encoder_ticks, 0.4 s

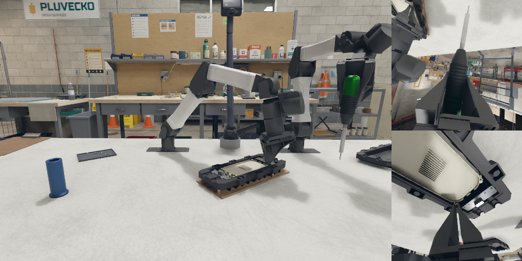R joints 54 43 60 64 82 -33, 334 82 53, 1 26 -97, -100 4 0, 6. L joints -11 -9 95 54 48 -39, 405 274 253, 60 -56 -57, 69 73 0, 35. Camera 1019 -143 312, -97 -3 -22, -3 100 0
2666,2537,2732,2778,2980,1675,6,1918,1946,3129,2662,2591,1608,35

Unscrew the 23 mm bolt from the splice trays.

2665,2578,2657,2899,2914,1256,0,1918,1945,3129,2662,2591,1608,25
